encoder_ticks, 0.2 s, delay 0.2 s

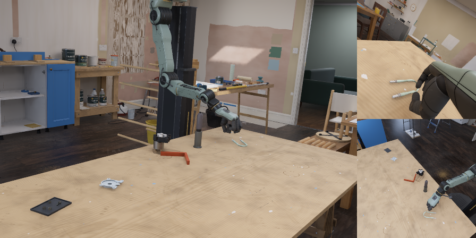R joints -83 10 78 20 -44 -22, 76 603 56, -10 17 -98, -13 97 18, 4, tips 22 40 129, 24 73 130, 8 52 89, -14 49 80. Torso joints 746. Base. Camera 1992 1700 615, -77 -60 -22, -63 78 7
1103,2166,2931,2280,1546,1792,4,22,40,129,24,73,130,8,52,89,-14,49,80,746,0,0,2048

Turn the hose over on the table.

1062,2119,2994,2071,1604,2122,4,22,40,129,24,73,130,7,52,89,-14,49,80,746,0,0,2048
